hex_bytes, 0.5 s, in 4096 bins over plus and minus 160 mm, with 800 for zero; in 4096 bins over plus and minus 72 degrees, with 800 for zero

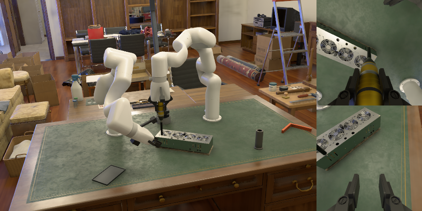R -50 712 1363, 68 63 39, 43 9 -90, 34. L -16 596 1521, -1 100 -1, -99 -1 -12, 32. Camera 856, -2 36 93, 100 5 0

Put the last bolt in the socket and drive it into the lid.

4EA87849B6FB41995C8CF61A8FD858800800800FFF
